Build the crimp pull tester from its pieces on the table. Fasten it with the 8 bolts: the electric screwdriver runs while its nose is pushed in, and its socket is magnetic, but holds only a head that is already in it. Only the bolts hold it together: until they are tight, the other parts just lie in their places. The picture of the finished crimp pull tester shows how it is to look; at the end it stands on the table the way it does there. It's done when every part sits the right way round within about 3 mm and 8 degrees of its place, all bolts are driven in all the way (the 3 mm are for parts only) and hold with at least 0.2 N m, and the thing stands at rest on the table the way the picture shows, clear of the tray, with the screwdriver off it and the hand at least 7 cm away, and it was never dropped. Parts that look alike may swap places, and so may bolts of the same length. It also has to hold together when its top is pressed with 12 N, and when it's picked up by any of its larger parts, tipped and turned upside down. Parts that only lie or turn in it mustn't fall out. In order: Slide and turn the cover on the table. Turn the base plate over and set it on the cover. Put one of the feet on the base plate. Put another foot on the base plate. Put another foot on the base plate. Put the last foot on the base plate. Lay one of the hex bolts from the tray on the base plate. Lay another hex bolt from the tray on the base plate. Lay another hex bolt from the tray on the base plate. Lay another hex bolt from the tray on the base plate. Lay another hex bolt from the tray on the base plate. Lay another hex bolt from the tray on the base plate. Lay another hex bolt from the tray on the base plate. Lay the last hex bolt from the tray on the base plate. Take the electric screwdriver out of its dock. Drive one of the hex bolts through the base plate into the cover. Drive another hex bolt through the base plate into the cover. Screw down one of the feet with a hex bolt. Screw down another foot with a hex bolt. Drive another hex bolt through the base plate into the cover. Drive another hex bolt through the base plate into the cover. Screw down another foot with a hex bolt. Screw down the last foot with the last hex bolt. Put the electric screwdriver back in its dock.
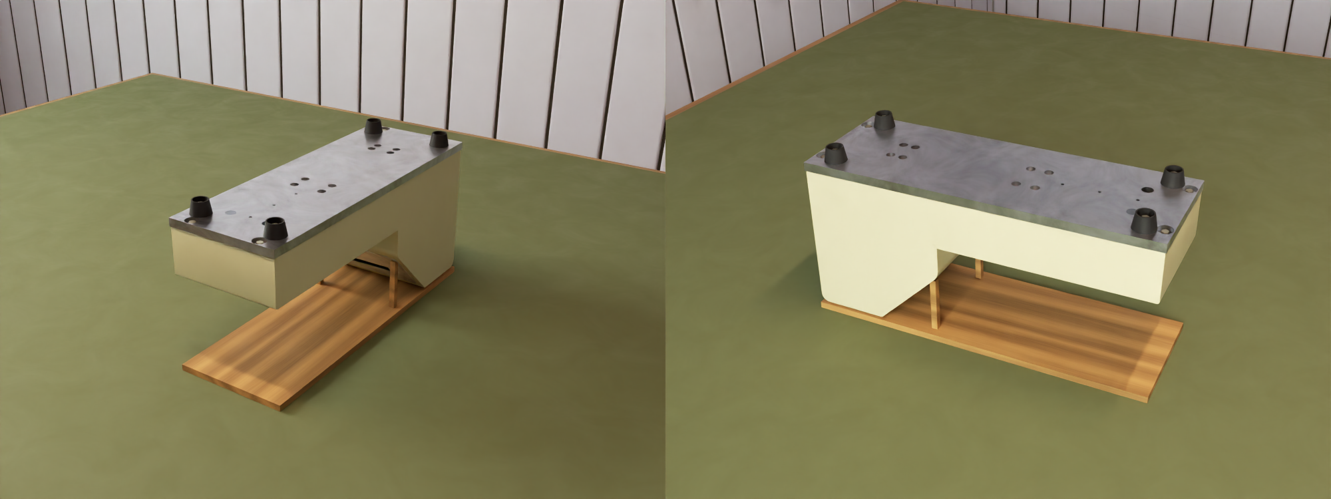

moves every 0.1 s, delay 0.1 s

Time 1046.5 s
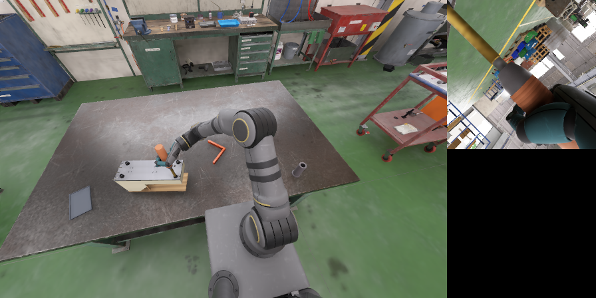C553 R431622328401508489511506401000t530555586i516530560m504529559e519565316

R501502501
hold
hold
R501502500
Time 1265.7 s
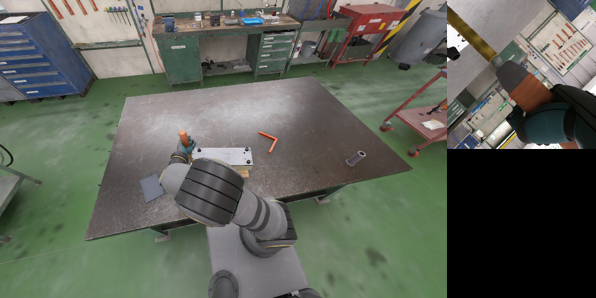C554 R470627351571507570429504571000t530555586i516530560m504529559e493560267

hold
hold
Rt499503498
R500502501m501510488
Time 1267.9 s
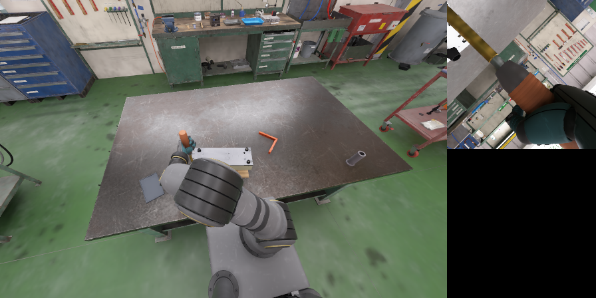C554 R470627351571508570429504571000t529554585i516530560m504529559e493560267

Rt498502499
hold
Rt498503499i502508486
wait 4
Rt498504498e501500508
R500499500
R500495501
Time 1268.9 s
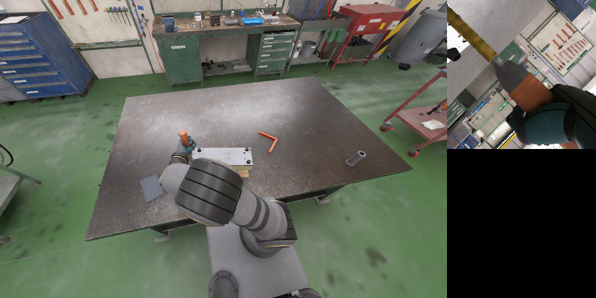C554 R470627351571508570429504571000t529554586i517530559m504529559e493560268

R500490501
R501485501
R501480500t499502499
R502479500
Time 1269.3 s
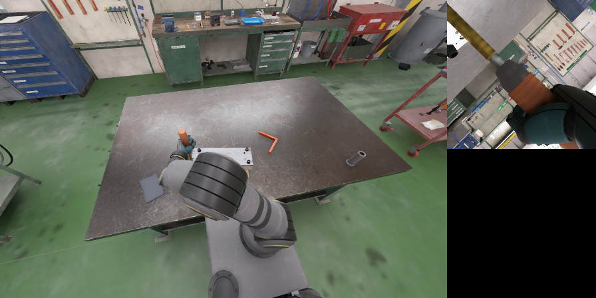C554 R470624351571507570429504571000t529554586i517530559m505529559e497558269

R502483501
hold
R501495501
Rt498503498
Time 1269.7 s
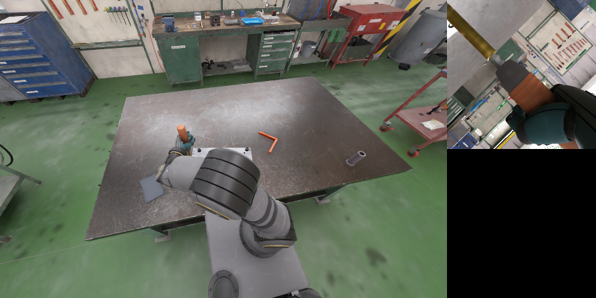C554 R470619351571507570429504571000t530554586i517530559m505529559e499556269

hold
hold
hold
Rt498503498
hold
hold
Rt498504498
hold
hold
Ri501508487
hold
hold
hold
hold
Rt498504498
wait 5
Rt497504497
hold
Ri502508487
hold
Rt498504498
hold
hold
hold
hold
Rt499505497
hold
hold
hold
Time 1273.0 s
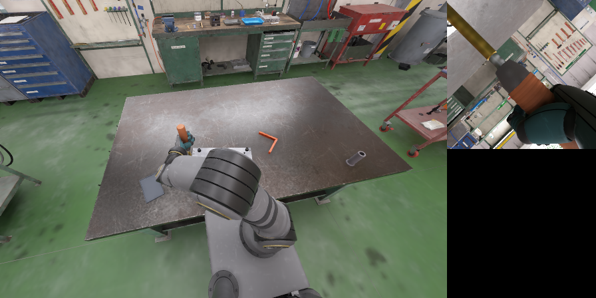C554 R470619351571507570429504571000t529555585i516530560m505529559e499556269

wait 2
R498499503498498498500
R494499507495494495500
R489499510493490491500
R485499512491487489500
R483500512490486487500
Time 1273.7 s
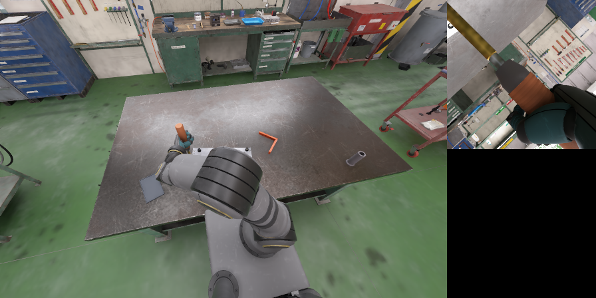C554 R468619352568506574426510567000t529555585i516530560m505529559e500556269

R482501512489485487500
R482502511489485486500t498505497
R482504510489484487500
R481505509489484487500
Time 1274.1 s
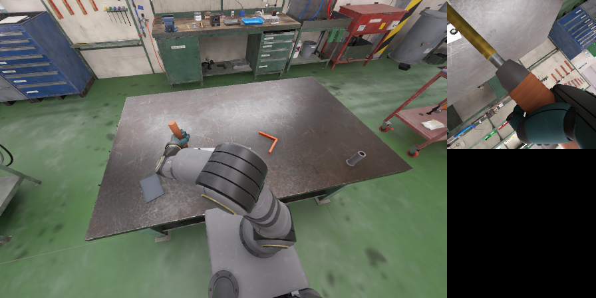C554 R460620357554505584419532550000t529555585i516530560m505529559e502555271

R481507509489485487500
R480508507489485486500
R481509506489485486500t498504497
R481510504489484486500
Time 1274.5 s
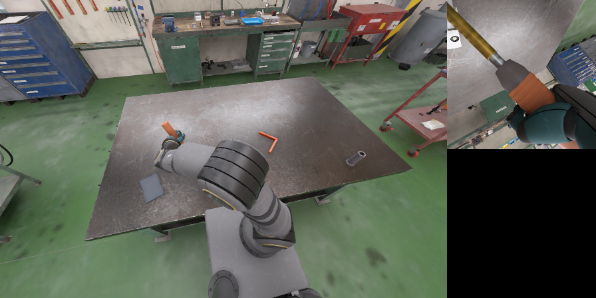C554 R453622360541508591419549532000t529555585i516530560m505529559e502555272

R483512503488485487500
R483513501488485487500
R484513499488485487500
R484514498489485487500t498504498
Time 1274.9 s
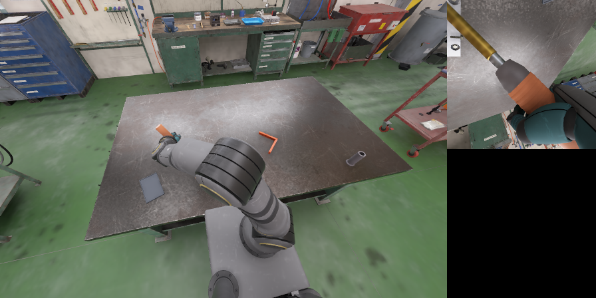C554 R447627361527515595424565511000t529555585i516530560m505529559e501556274

R484515497489485486500
R485516496489485486500
R485516495489484486500
R487516494489484487500
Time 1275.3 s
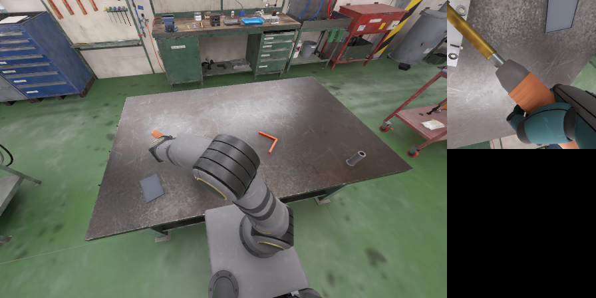C554 R441632360515522596434575494000t529555585i516530560m505529559e500557277

R488517493489484487500
R490517491489485487500
R491517489488485486500t499504498
R493517487488485486500
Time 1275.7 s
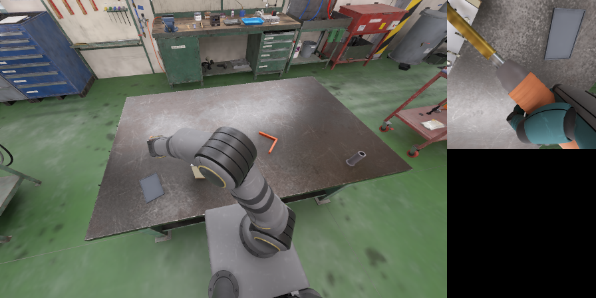C554 R436638358503532595449582474000t529555585i516530560m505529559e500559282

R493517486489485486500
R495516487490486488500
R497513489492488490500i502508486m500510487
R499509493494492493500
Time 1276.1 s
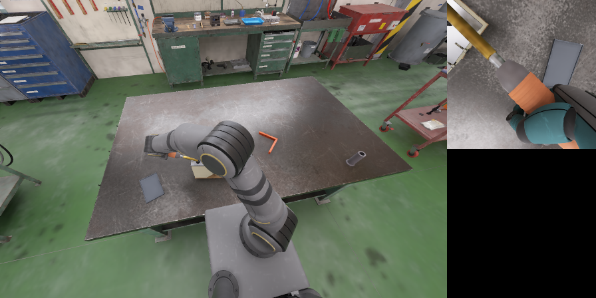C554 R433644353493543590467584457000t530555586i517530560m505529559e500561288

R500504496
Rt498504497
hold
Rm500510488
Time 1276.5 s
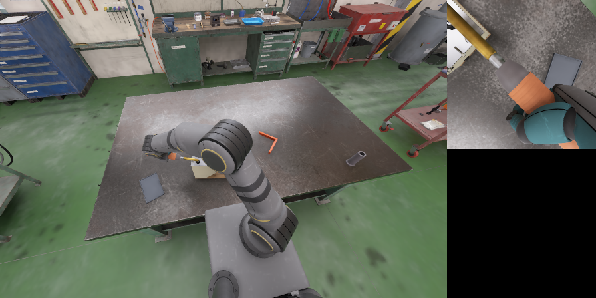C554 R432647351490548587476584451000t530555586i517530559m505529558e500562290

hold
hold
hold
hold
hold
hold
Rt499503498
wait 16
Rt499503499
hold
hold
hold
Ri501508487m500511489
hold
hold
R496502504t498504497
R489506508499500499500
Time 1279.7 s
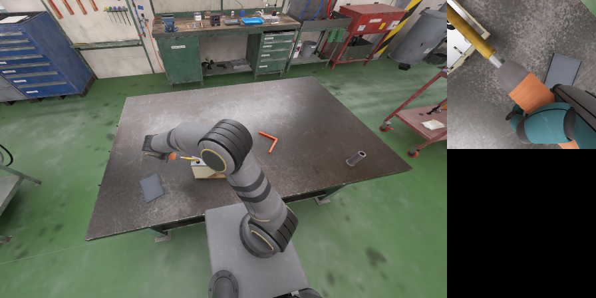C554 R432647351490548587476584451000t530555586i516530560m505529559e500562290

R482510513
R477512515500501499500
R481513513500501499500m500510488
R487512509
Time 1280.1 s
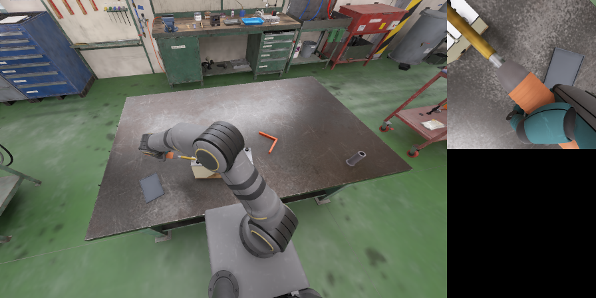C554 R427650355491548587477584451000t530555585i516530560m505529559e495567294

R494509505
R498504502
hold
hold
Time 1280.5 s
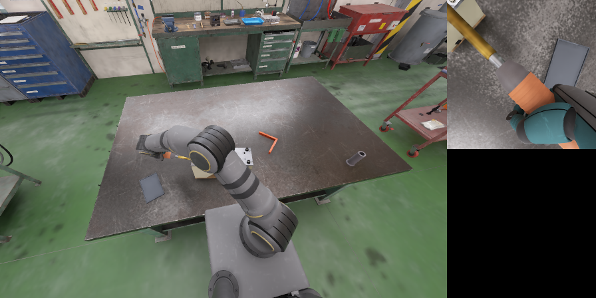C554 R424653357492548587477584451000t530555585i516530560m504529559e492572296

hold
Ri502508486
hold
R501500499
R501501499
R501502500
R501502500t499503499
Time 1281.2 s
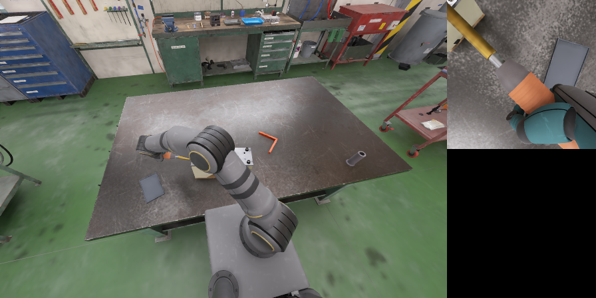C554 R423654357492548587477584451000t530555585i517530559m504529559e492572296

R501502501
R501502500
R501502500
R501502500m501510487
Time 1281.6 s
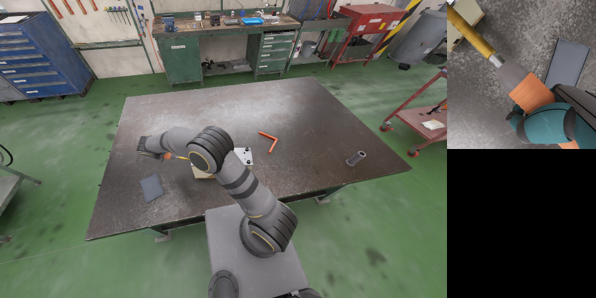C554 R423655357492548587477584451000t530554586i517530559m504529559e491572296

R501503500
R500503500t498504497
hold
R501498500
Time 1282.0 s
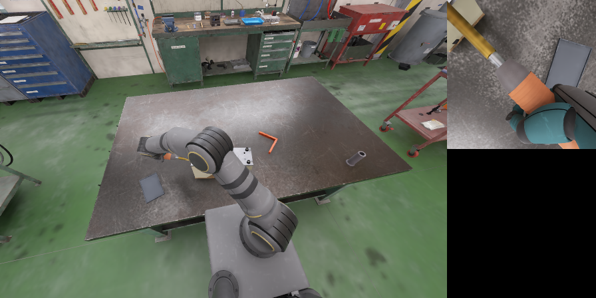C554 R423656357492548587477584451000t530555586i517530559m505529559e491573296

hold
hold
R501498500
Rm500510487
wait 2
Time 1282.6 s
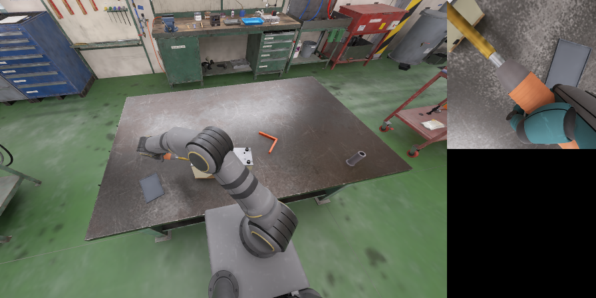C554 R423655357492548587477584451000t530555585i517530559m505529559e491573296

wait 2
R499496501m499510488
R497491501
R493490501
R490493502
R490499505
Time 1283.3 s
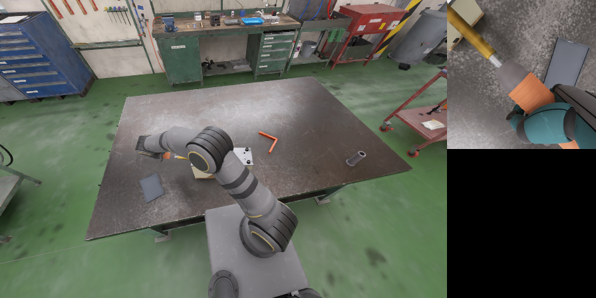C554 R422654357492548587477584451000t530555585i517530559m504529559e491573296

R493503509
R498504509i501508487
R500502507m501510488
hold
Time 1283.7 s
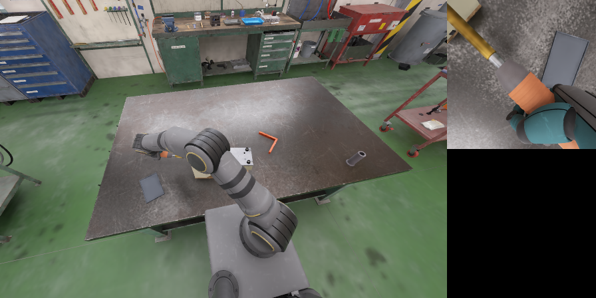C554 R420654360492548587477584451000t530555585i516530559m504529559e489576298

R501499501
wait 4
Rt499503498
hold
hold
Rm500510488
hold
hold
R502499499
R503500498
R504500498
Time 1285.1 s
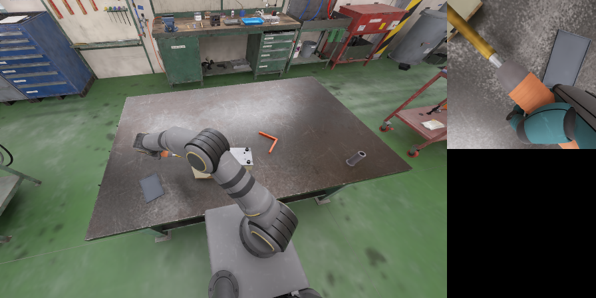C554 R420655360492548587477584451000t530555585i516530559m505529559e489576298

R504500499t499503499i502508487
R504499500
R504500500
hold
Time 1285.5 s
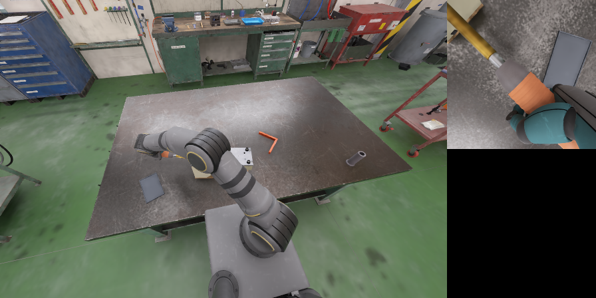C554 R420655360491548587477584451000t530555586i517530559m505529559e490576298

R502500500
R502500500
R502501500
Rt498504497
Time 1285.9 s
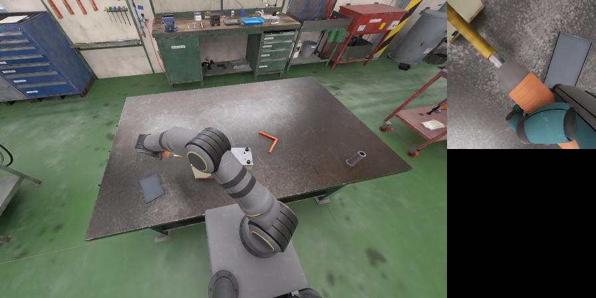C554 R421655360492548587477584451000t530554586i517530559m505529559e490575298

hold
hold
R502499500
hold
hold
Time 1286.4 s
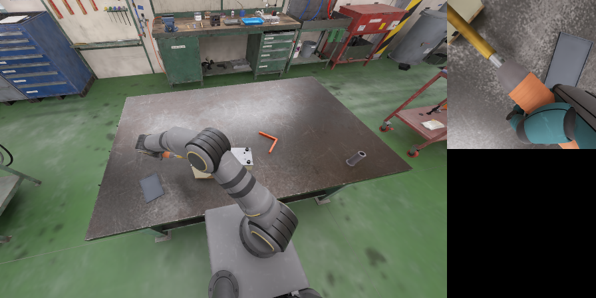C554 R421656360492548587477584451000t530555585i517530559m505529559e490576298

hold
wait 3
R501503500500499497500
R500509500500499492500
R500515500499499488500
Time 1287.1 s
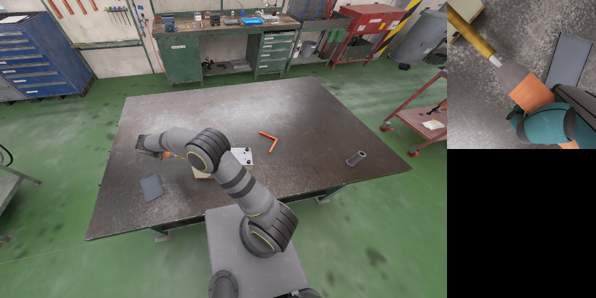C554 R421656360492548587478585451000t530555585i517530559m505529559e490576298

R501518500499500485500
R502518500500500485500
R502518500500500485500
R502514500500499488500
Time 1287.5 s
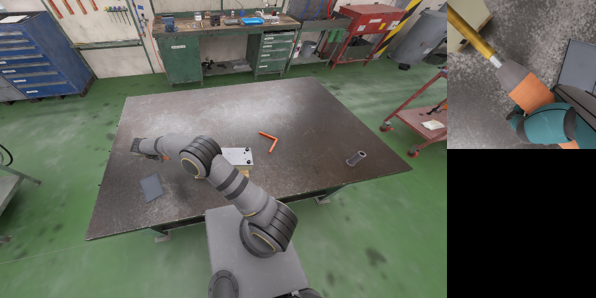C554 R421662360500549587492587451000t530555585i517530559m505529559e485583299

Rt499503498
R502503500
hold
hold
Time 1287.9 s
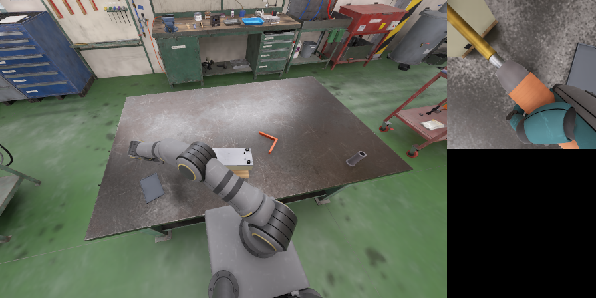C554 R421665359504549587499587451000t530555585i517530559m505529559e481590299

hold
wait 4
R502498501502500500500
R502496501509500500500t498503499
R502493502516500500500m499510488
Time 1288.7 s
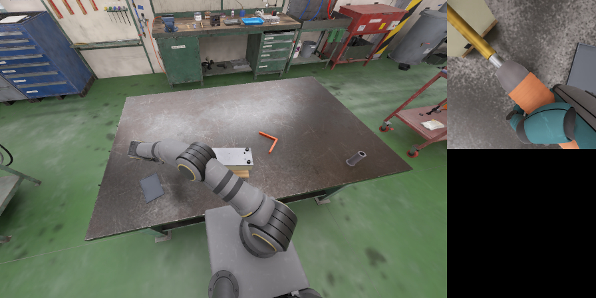C554 R421665360504549587499587451000t530555585i517530559m505529559e481590298

R502491502522501500500
R502490502525501500500
R501490502526501500500m500510488
R501490501526501500500
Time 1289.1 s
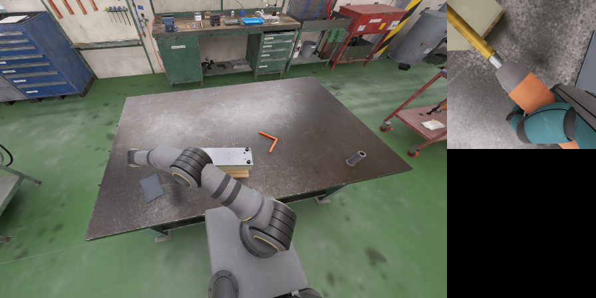C554 R421663361506530595499596470000t530555586i517530559m504529559e478588292

R501490500526501500500
R501490499526501500500
R502490499526501500500m501510488
R502491498524501500500
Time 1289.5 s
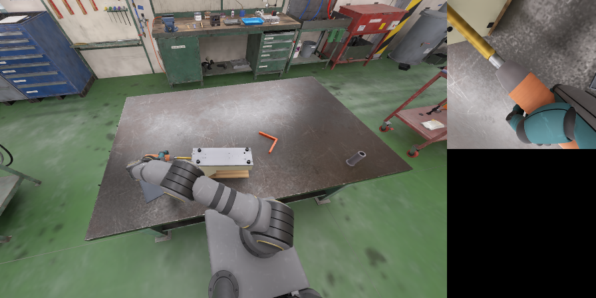C554 R421659361508501600499600499000t530555586i517530559m504529559e473591284

R502493499517500500500
Rt499504497
R503498500
hold
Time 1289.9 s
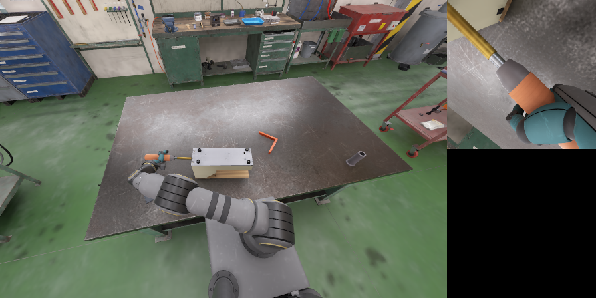C554 R422656360508479597499598522000t530555586i517530559m505529559e470595278

R503499500500500500500
hold
hold
R501499501
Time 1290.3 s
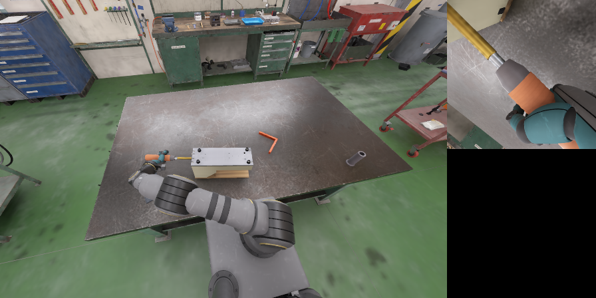C554 R422656360508478597499597522000t530555585i517530559m505529559e470595278

Ri501508486
hold
Rt498503498
hold
hold
Rt499503499
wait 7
Ri502508487
hold
hold
Rm500510489
hold
hold
hold
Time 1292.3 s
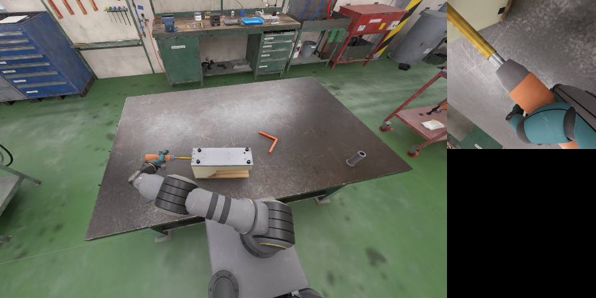C554 R422656360508478597499597522000t530555586i516530559m504529559e470595278

Rt498504497
hold
hold
hold
hold
Rm500510488
Ri501508487
hold
hold
Rt499503499
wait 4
R500494501
R497486501
R495479501t498504497m501510488
R494477500
R496481500
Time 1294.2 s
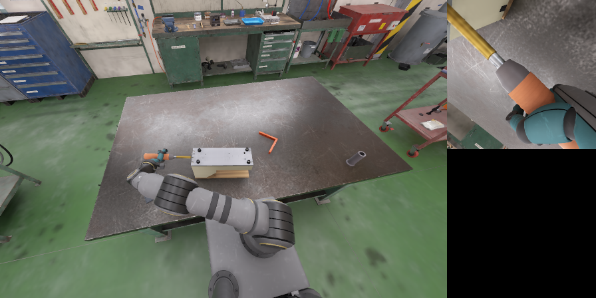C554 R421652360508478597499597522000t530555586i516530559m505529559e471593278

hold
Ri502508487
hold
Rm500510488
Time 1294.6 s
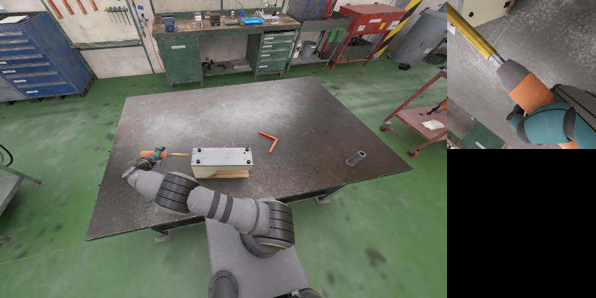C554 R420648360508478597499598522000t530555585i517530559m505529559e471592278

hold
Rt499502500
Rt499500500
R504495499499502503500
R510487495498507509500
R519475490498515519500
R530464485498524531500e512467486
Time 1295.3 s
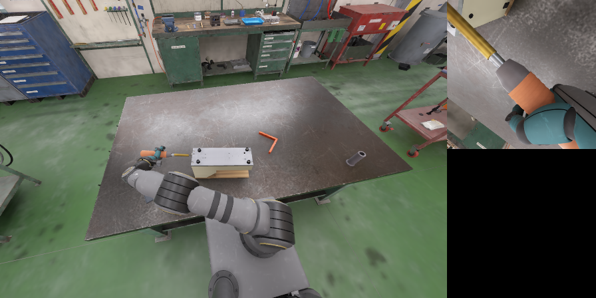C554 R421647360511479597497598522000t530554586i517530559m505529559e472590277

R538457481501531541500
R543456479505536548500e519461475
R545458478510538551500
R546462478515538550500e519471471
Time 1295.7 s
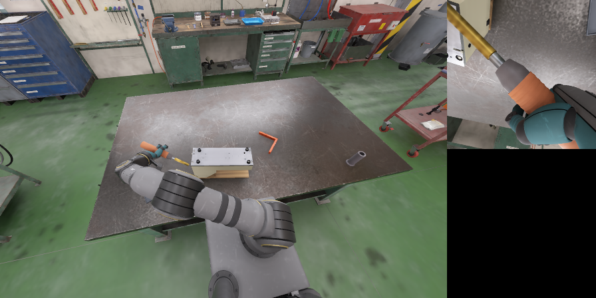C554 R434634353551491586461587531000t530554586i517530559m505529559e478576270

R546466478520537546500
R545470479523536541500
R544475480523533534500e511489474
R540480482522529527500
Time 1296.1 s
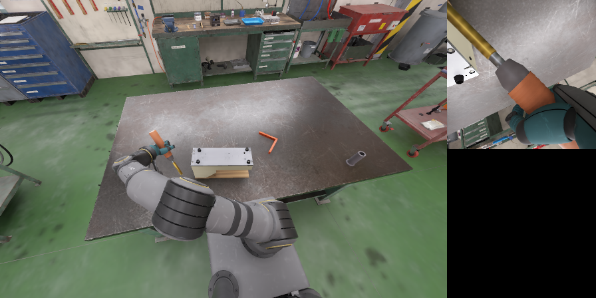C554 R450624345580509559445551567000t530554586i517530559m505529559e484569261

R532486484518523519500
R522491489512516512500
Rt498502499i501509487
hold
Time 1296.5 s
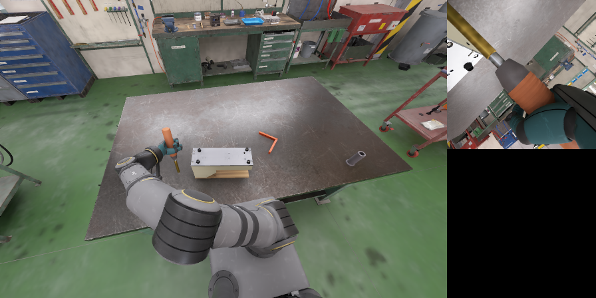C554 R460620339590518540456525586000t530554586i517530559m505529559e485568257

Rt498503499
R501499501500501501500
Rt498503499
hold
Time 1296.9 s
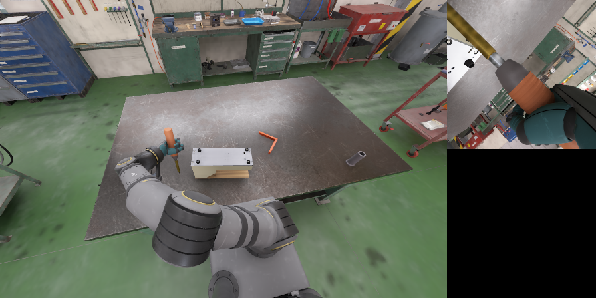C554 R461620339590518539457524587000t529554586i516530559m505529559e485568256

hold
Rt498504498
hold
Rm499510488
hold
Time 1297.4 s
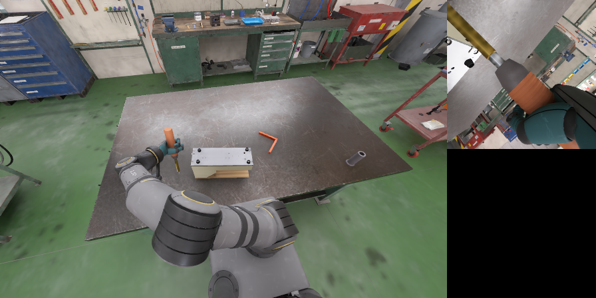C554 R461620339590518539458524588000t529554586i516530559m505529559e485568257

hold
Rt498504497
hold
Rm501510488
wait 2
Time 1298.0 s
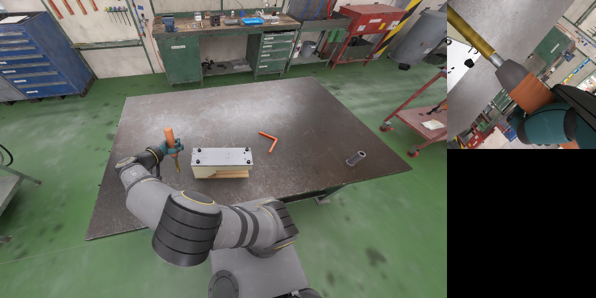C554 R461620339590518539458524588000t529555585i516530559m504529559e485568257

hold
hold
Rt498504498
Ri502508487
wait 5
Rt498505497
hold
hold
hold
hold
Rm500510487
hold
hold
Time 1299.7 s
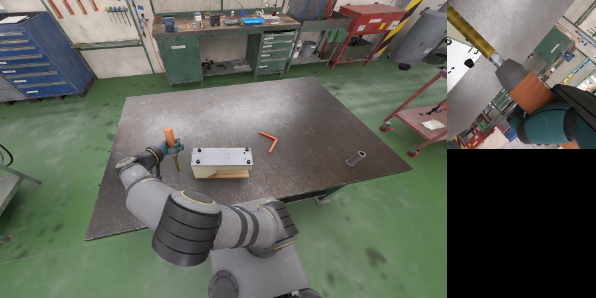C554 R461620339590518539458524588000t529555586i516530559m505529559e485568257

hold
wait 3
R502499502m500510488
R509499508t498505496
R518499515
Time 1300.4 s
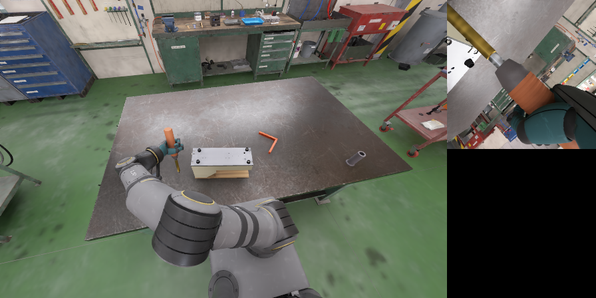C554 R461620339590518539458524588000t529555586i516530559m504529558e485568257

R527499523
R533500528
R536500531
R536501532t498504498
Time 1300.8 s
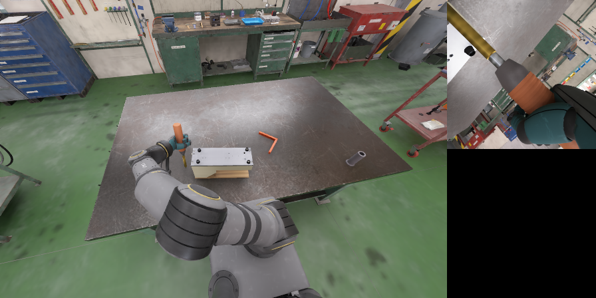C554 R469620346590518538458524588000t529555585i516530559m504529558e487566258

R532503528500499501500i502508487
R525504523
R516503514
Rt499502499m501510488
